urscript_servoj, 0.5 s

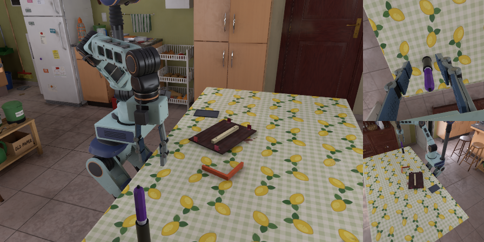R joints 89 45 64 69 142 -89 58, 357 -459 279, 1 2 -100, 100 1 1, 55. Torso joints 279. Base. Camera 677 -1083 726, -31 85 -43, 94 33 -3
servoj([1.5483, 0.7786, 1.1253, 1.1969, 2.4728, -1.5562, 1.0086])
rq_move(154)
set_torso([0.279])
set_base([0.000, 0.000, 0.0000])

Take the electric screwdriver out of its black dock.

servoj([1.3867, 0.9380, 0.9967, 0.7738, 2.3906, -1.6865, 0.9759])
